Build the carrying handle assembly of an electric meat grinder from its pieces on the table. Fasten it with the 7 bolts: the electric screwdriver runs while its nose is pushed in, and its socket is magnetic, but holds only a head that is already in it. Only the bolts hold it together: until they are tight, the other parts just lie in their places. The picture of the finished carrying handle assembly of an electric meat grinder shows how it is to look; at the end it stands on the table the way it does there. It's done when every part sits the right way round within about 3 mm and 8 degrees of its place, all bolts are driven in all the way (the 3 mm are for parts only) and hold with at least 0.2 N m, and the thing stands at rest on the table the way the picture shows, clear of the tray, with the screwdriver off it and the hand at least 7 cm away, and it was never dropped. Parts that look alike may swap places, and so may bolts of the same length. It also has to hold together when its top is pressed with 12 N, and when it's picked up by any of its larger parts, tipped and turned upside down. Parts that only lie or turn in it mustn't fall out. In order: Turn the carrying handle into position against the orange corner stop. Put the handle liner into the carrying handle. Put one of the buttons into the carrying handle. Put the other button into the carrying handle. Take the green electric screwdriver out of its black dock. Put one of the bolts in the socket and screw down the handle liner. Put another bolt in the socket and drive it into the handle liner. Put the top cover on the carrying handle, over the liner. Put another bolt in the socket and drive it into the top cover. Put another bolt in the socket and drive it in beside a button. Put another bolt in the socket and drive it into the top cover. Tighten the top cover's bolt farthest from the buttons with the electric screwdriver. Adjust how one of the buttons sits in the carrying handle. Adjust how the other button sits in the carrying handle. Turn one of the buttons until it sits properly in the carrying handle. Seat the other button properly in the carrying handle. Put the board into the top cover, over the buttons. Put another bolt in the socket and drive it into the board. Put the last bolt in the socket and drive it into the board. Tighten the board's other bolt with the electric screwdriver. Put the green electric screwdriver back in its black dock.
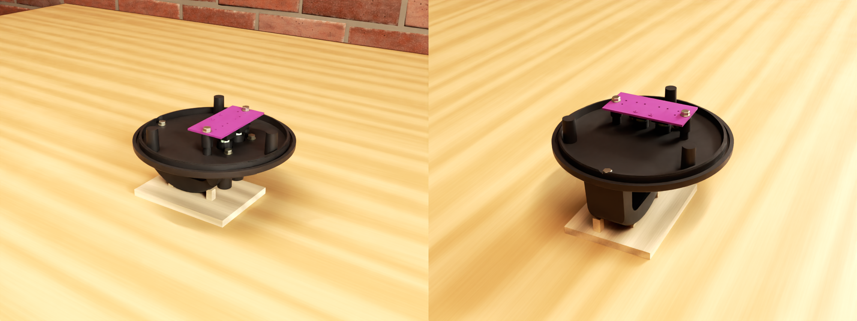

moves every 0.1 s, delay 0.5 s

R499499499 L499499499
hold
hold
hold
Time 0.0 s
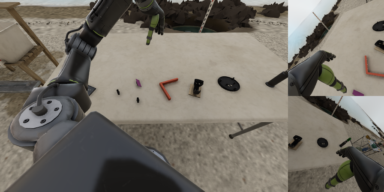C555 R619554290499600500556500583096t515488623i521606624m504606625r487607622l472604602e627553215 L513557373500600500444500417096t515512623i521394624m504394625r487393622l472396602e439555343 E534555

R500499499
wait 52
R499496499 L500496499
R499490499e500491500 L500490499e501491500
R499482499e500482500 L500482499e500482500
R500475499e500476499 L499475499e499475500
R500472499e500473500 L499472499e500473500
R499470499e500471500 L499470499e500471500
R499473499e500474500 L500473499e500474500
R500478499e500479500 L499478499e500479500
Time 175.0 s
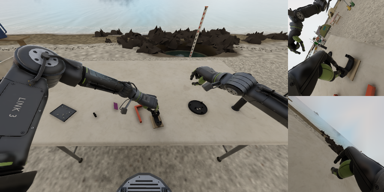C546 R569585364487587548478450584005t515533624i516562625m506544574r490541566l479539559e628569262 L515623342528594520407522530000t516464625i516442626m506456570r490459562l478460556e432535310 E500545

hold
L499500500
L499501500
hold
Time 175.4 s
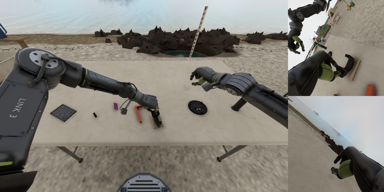C546 R569585364487587548478450584005t515533624i516562625m506544574r490541566l479539559e628569262 L515624342528594520407522530000t516464625i516442626m506456570r490459562l478460556e431536310 E500545

L500501499
hold
L499500499
L498499499
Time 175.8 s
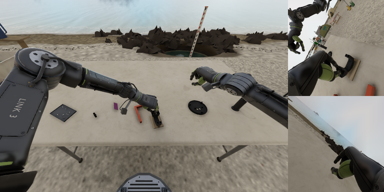C546 R569585364487587548478450584005t515533624i516562625m506544574r490541566l479539559e628569262 L515624342528594520407522530000t516464625i516442626m506456570r490459562l478460556e431536310 E500545

L498500498
L498500498
L498499499
L500498501498500503500
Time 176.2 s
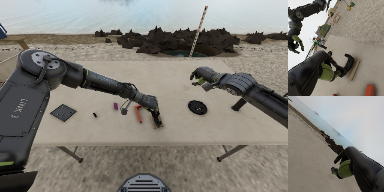C546 R569585364487587548478450584005t515533624i516562625m506544574r490541566l479539559e628569262 L515625342528594520407522530000t516464625i516442626m506456570r490459562l478460556e431537310 E500545

L502498502495500507500e520491501
L504498502494500508500
L503498502494500508500e522495501
L503498502493500509500e521498501
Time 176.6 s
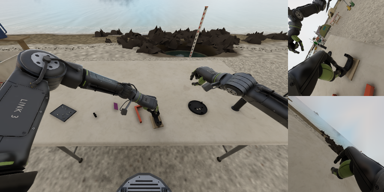C546 R569585364487587548478450584005t515533624i516562625m506544574r490541566l479539559e628569262 L514625342528594520407522530000t516464625i516442626m506456570r490459562l478460556e431537310 E500545

L503499502493500509500
L503499503494500508500e519502501
L503499503495500507500
L503499502496500506500e513506501
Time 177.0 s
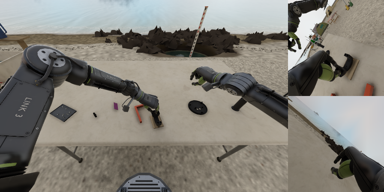C546 R569585364487587548478450584005t515533624i516562625m506544574r490541566l479539559e628569262 L515625343520597513405515529000t516464625i516442626m506456570r490459562l478460556e440534311 E500545

L502500500497500504500
L501500500498500502500
hold
L499498499
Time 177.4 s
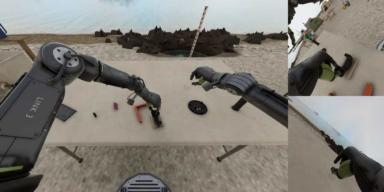C546 R569585364487587548478450584005t515533624i516562625m506544574r490541566l479539559e628569262 L516625344507600503404506528000t516464625i516442626m506456570r490459562l478460556e448534311 E500545

hold
hold
L500499499500500501500
L501500500499500503500
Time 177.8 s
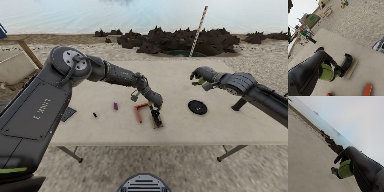C546 R569585364487587548478450584005t515533624i516562625m506544574r490541566l479539559e628569262 L517625344502600499404502528000t516464625i516442626m506456570r490459562l478460556e450535311 E500545

L502500500499500504500e509504500
L502501500499500505500
L501502500498500505500
L501502499e505507501
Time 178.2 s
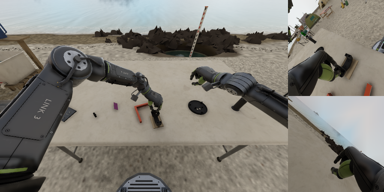C546 R569585364487587548478450584005t515533624i516562625m506544574r490541566l479539559e628569262 L517625344502600499404502528000t516464625i516442626m506456570r490459562l478460556e451535311 E500545

L500502498
L499502499e497506502
hold
hold
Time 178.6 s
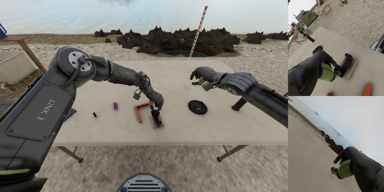C546 R569585364487587548478450584005t515533624i516562625m506544574r490541566l479539559e628569262 L518626345495600497404496528000t516464625i516442626m506456570r490459562l478460556e455536311 E500545

hold
hold
hold
hold
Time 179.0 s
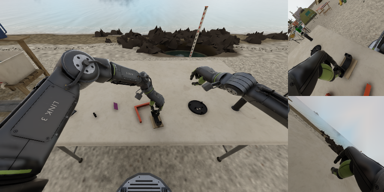C546 R569585364487587548478450584005t515533624i516562625m506544574r490541566l479539559e628568262 L518627345494600496404495528000t516464625i516442626m506456570r490459562l478460556e454538312 E500545

L499500499
L498500499501500498500e493505501
L497500498501500497500
L496501497502500495500e484507502
L497500498502500495500
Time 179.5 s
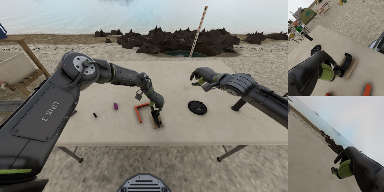C545 R567590365488587548480450584005t515533624i516562625m506544574r490541566l479539559e624573262 L516632347494600496405495529000t516464625i516442626m506456570r490459562l478460556e451543315 E500545

L497501498501500496500e487508502
L498500499
L498501499e494507501
Re500504501
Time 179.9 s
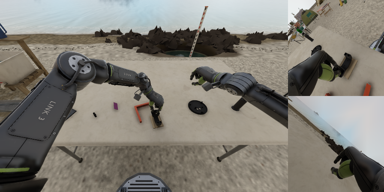C546 R569585364487587548478450584005t515533624i516562625m506544574r490541566l479539559e628569262 L518627344498600498404499528000t516464625i516442626m506456570r490459562l478460556e449539312 E500545

hold
hold
hold
hold
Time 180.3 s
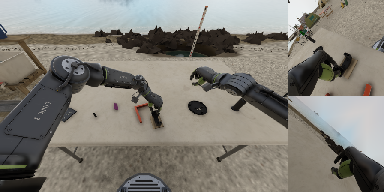C545 R567590365488587548480450584005t515533624i516562625m506544574r490541566l479539559e624573262 L515633346501600499404502530000t516464625i516442626m506456570r490459562l478460556e443547316 E500545

hold
Lt500498500i500502500
Lt500501500i500499500
Lt500503500i500498500
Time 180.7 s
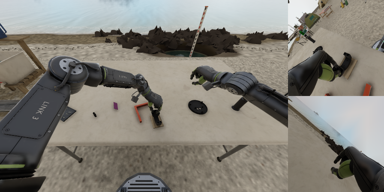C546 R569584364487587548478450584005t515533624i516562625m506544574r490541566l479539559e628568262 L517628344501600499404502528000t515464625i516442626m506456570r490459562l478460556e445542313 E500545

Lt500504500i500496500
hold
Li499498500m500500502r500500501l500500501
Lr500500502l500500502
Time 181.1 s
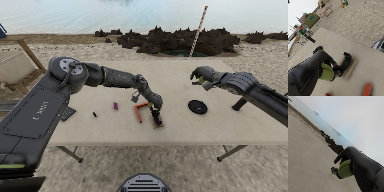C546 R569584364487587548478450584005t515533624i516562625m506544574r490541566l479539559e628569262 L517628344501600499404502528001t515465625i516441626m506456570r490459562l478460556e445542313 E500545

Lm500501503
Lm500500502r500500502l500500502
Lt500500499m500500502
Lm500500502r500501502l501501502
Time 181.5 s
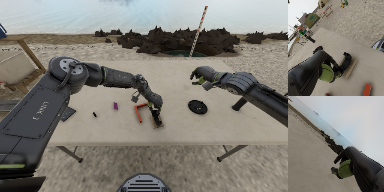C546 R569584364487587548478450584005t515533624i516562625m506544574r490541566l479539559e628569262 L517628344501600499404502528007t515469625i515438626m506456571r490459563l478460557e445542313 E500545

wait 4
L499497499
L499495499
L499492499e496499500
L499488499
L499482499e493495499
Re500504501 L499479499
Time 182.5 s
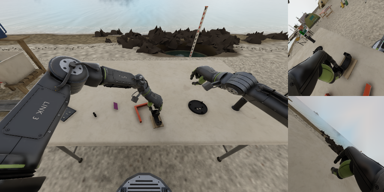C546 R569584364487587548478450584005t515533624i516562625m506544574r490541566l479539559e628569262 L517628344501600499404502528006t515469624i515438626m506457574r490460566l479461560e445542313 E500545

L499478499e493495498
L500483499
L499490500
hold
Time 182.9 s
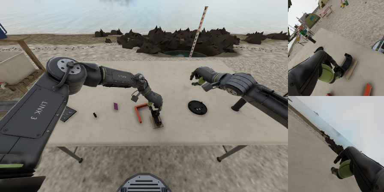C545 R567589365488587548480450584005t515533624i516562625m506544574r490541566l479539559e624573262 L515629346501600499404502529006t515469624i515438626m506457574r490460566l479461560e440546316 E500545

hold
hold
hold
hold
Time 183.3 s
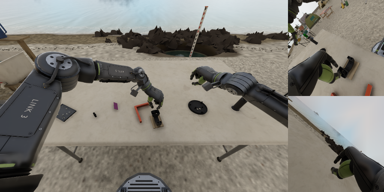C546 R569584364487587548478450584005t515533624i516562625m506544574r490541566l479539559e628568262 L517616344501600499404502528006t515469624i515438626m506457574r490460566l479461560e441539312 E500545

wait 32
L497497499501499499500
L494495500501498499500e492501500
L483496503500496500500
L471501508500493500500t500501500i500499499e476504498
L461505511500490500500t500502500i500498499
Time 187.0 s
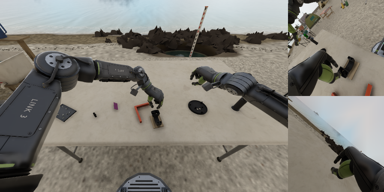C546 R569585364487587548478450584005t515533624i516562625m506544574r490541566l479539559e628569262 L517617344501600499404502528006t515469624i515438626m506457574r490460566l479461560e441539312 E500545

L456508513500489500500i500498500
L454509514500489500500
L454509515500488500500
L453509515500488501500
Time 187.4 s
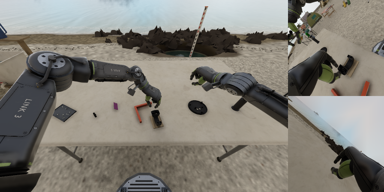C546 R569585364487587548478450584005t515533624i516562625m506544574r490541566l479539559e628569262 L510616346502600500402502522007t515469624i515438626m506457574r490460566l479461560e433539311 E500545

L452509515500488501500
L451509515500488500500
L451509514500488500500
L453509514500489501500
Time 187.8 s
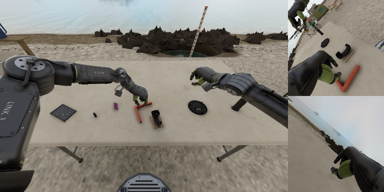C546 R569585364487587548478450584005t515533624i516562625m506544574r490541566l479539559e628569262 L492621353502600500400502505009t515471624i515436626m506457574r490460566l479461560e420541308 E500545

L454508514500489501500
L454508514500488500500e481514490
Re499504501 L453509514501488500500
L452509515501488501500
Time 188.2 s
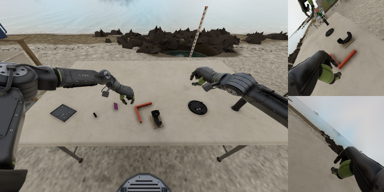C546 R569585364487587548478450584005t515533624i516562625m506544574r490541566l479539559e628569262 L471625359502600500401502486009t515471624i515436626m506457574r490460566l479461560e409543304 E500545

L452510514500488501500
L455509514500489500500
L460511513500490500500
L471510509500492501500
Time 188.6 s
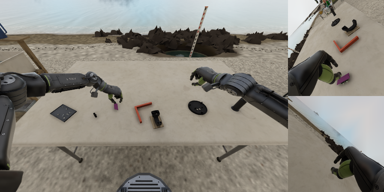C545 R567589365488587549480450584005t515533624i516562625m506544574r490541566l479539559e624573262 L449633369501600500404501471009t515471624i515436626m506457574r490460566l479461560e398553303 E500545

L483509505501495501500
L493506502
hold
L500499499500500500500
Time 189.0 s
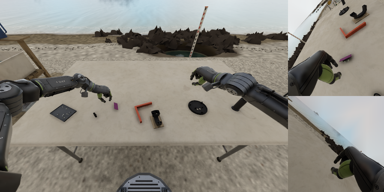C545 R569585364487587548478450584005t515533624i516562625m506544574r490541566l479539559e628569262 L432634372501600500411501454009t515471624i515436626m506457574r490460566l479461560e398554297 E500545

hold
hold
hold
hold
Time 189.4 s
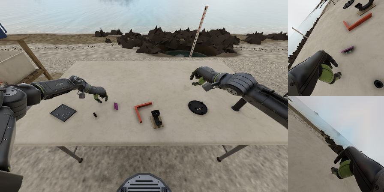C546 R569585364487587548478450584005t515533624i516562625m506544574r490541566l479539559e628569262 L427637374500600500413500450009t515471624i515436626m506457574r490460566l479461560e398557297 E500545

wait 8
L498499497
L497499496
L496499495
L497499496
hold
hold
hold
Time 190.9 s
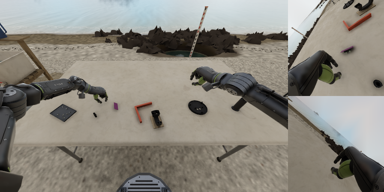C546 R569585364487587548478450584005t515533624i516562625m506544574r490541566l479539559e628569262 L427637373500600500413500450009t515471624i515436626m506457574r490460566l479461560e397557296 E500545

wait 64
L499496499
L499489499
L499479499
L500466498
L500456498
L500453498
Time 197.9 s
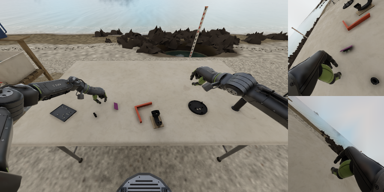C546 R569585364487587548478450584005t515533624i516562625m506544574r490541566l479539559e628569262 L426637372500600500413500450009t515471624i515436626m506457574r490460566l479461560e397556296 E500545

L499458498e496483494
L499469499
L499481499
L500490500
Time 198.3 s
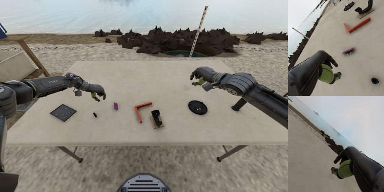C546 R569585364487587548478450584005t515533624i516562625m506544574r490541566l479539559e628569262 L426626372500600501413500450009t515471624i515436626m506457574r490460566l479461560e394548293 E500545

L500497499
hold
hold
hold
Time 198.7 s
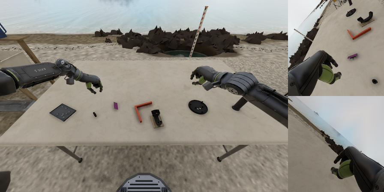C545 R569584364487587548478450584005t515533624i516562625m506544574r490541566l479539559e628569262 L425610372500600501413500450009t515471624i515436626m506457574r490460566l479461560e392541291 E500545

L501499500
L505498502502500498500
L512496505505501495500
L519493508508501492500
L525489512511500489500e499506500
L530485516514499487500
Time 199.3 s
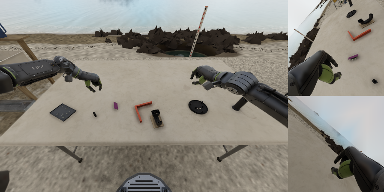C546 R569584364487587548478450584005t515533624i516562625m506544574r490541566l479539559e628569262 L425608372500600500413500450009t515471624i515436626m506457574r490460566l479461560e393541291 E500545

L532480519517497485500e498509499
L531476520518494484500
L528472521518491483500e496512498
L522468521518488483500
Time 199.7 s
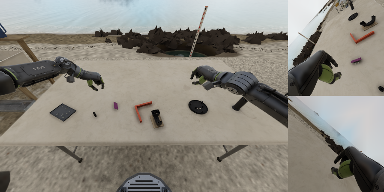C546 R569584364487587548478450584005t515533624i516562625m506544574r490541566l479539559e628569262 L432606376509599509413512451009t515471624i515436626m506457574r490460566l479461560e392543291 E500545

L514468521516484485500e495514496
Re500503501 L506473518512481486500
L499476515508479488500
L491485509503477491500
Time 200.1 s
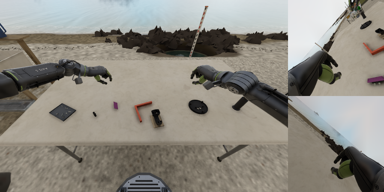C546 R569583364487587548478450584005t515533624i516562625m506544574r490541566l479539559e628568262 L446597385529590533423542453009t515471624i515436626m506457574r490460566l479461560e391546290 E500545

L487491503498478494500e495512494
Re500500500 L485503496492480497500e495517493
L484513487486481500500e495516492
Re500496499 L487513480483486502500e495511492
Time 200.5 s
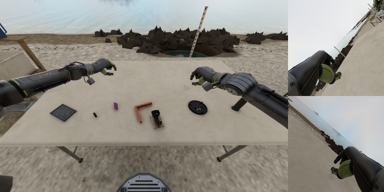C545 R569585364487587548478450584005t515533624i516562625m506544574r490541566l479539559e628570262 L452586395535574558447567448009t515471624i515436626m506457574r490460566l479461560e389555289 E500545

L491524472480491504500e495513493
L496524466479496505500e496512493
L500519461479500506500e496508494
L501517459479503506500e497507494
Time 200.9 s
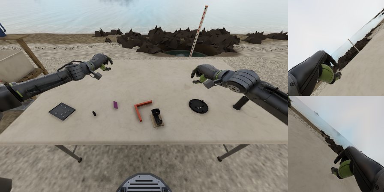C545 R568581368487587548479450584005t515533624i516562625m506544574r490541566l479539559e627565265 L445580400521575562471566430009t515471624i515436626m506457574r490460566l479461560e385556289 E500545

L502516458480506506500e497508495
L503509461483508505500e498504495
L503510464485508505500
L502504470488507504500e499502498
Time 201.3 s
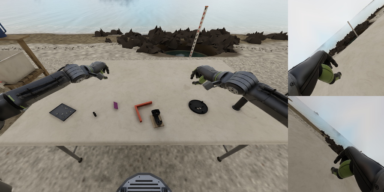C546 R569583364487587548478450584005t515533624i516562625m506544574r490541566l479539559e628568262 L442592383510591540476541412009t515471624i515436626m506457574r490460566l479461560e384563282 E500545

L501504476490506503500
L501501483493505502500
L501499492
L500500497
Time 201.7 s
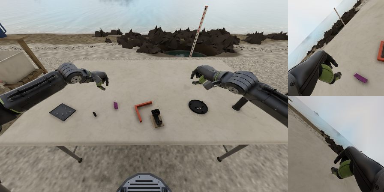C545 R569583364487587548478450584005t515533624i516562625m506544574r490541566l479539559e628568262 L443599364504599513466513407009t515471624i515436626m506457574r490460566l479461560e382565279 E500545

hold
hold
hold
hold
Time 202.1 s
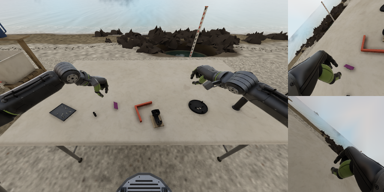C545 R569583364487587548478450584005t515533624i516562625m506544574r490541566l479539559e628569263 L444601355500600500458500409009t515471624i515436626m506457574r490460566l479461560e382566278 E500545

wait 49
L500499499500499500500
L498499498500494500500
L495499497500488500500
L491499495500479500500
L488499494500472500500
L488499494500469500500
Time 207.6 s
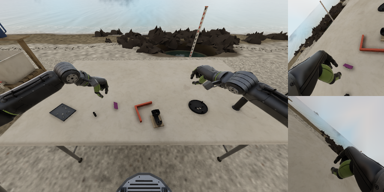C545 R569583364487587548478450584005t515533624i516562625m506544574r490541566l479539559e628569263 L444601355500600500458500409009t515471624i515436626m506457574r490460566l479461560e382566278 E500545

L488499494500468500500
L488499494500467500500
L488499494500468500500
L488499495499468501500
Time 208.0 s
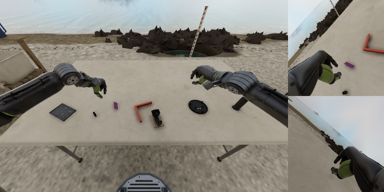C545 R569583364487587548478450584005t515533624i516562625m506544574r490541566l479539559e628569263 L441601354500600500480500402009t515471624i515436626m506457574r490460566l479461560e381566278 E500545

L487499495499468501500
L487499495500468500500
L488499494500468500500e511498513
L488499494499468500500e510488514
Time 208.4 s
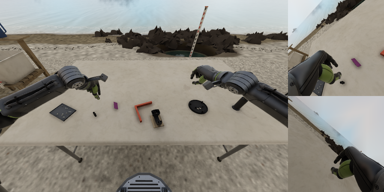C545 R569583364487587548478450584005t515533624i516562625m506544574r490541566l479539559e628569263 L436601352501600500528500404009t515471624i515436626m506457574r490460566l479461560e383567281 E500545

L488499494499468500500e508479514
L488500494499468500500e507469513
L488499494500468501500e508463511
L488498495500468501500e509464510
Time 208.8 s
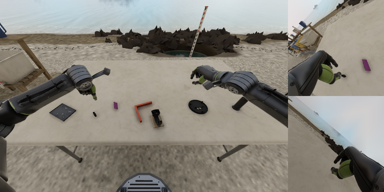C545 R569583364487587548478450584005t515533624i516562625m506544574r490541566l479539559e628569263 L430601350501600500569500428009t515471624i515436626m506457574r490460566l479461560e388568286 E500545

Re500500500 L488501496500470500500e510471509
L491511496500477500500e508485506
Re500507502 L494520496500486500500e506497504
L498524498500494500500e505497504
